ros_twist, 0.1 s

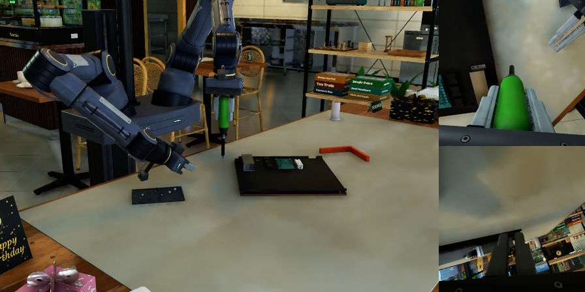R 412 -108 45, -1 86 -52, -96 14 25, 7. L 466 -10 198, -1 -1 -100, -87 -50 1, 31. Base. Camera 1395 -1073 546, -63 71 -30, 75 67 1

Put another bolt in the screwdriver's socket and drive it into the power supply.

right_twist: {linear: {x: -0.079, y: -0.129, z: 0.001}, angular: {x: -0.74, y: 0.81, z: -0.64}}
right_gripper: {position: 0.009}
left_twist: {linear: {x: 0.104, y: 0.190, z: -0.011}, angular: {x: 0.01, y: 0.02, z: -0.15}}
left_gripper: {position: 0.000}
cmd_vel: {linear: {x: 0.000, y: 0.000}, angular: {z: 0.00}}
